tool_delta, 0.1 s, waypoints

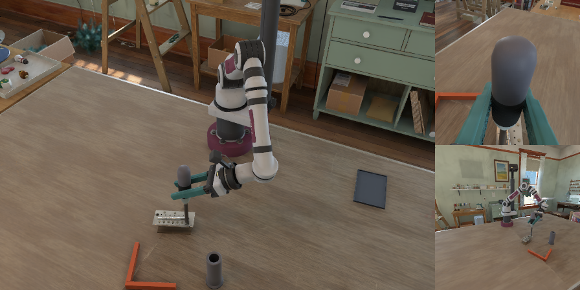R -111 770 686, -90 43 11, 12 1 99, 34. Camera 1718, -1 67 75, 100 1 0

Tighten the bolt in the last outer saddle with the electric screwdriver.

R498500501500500500466
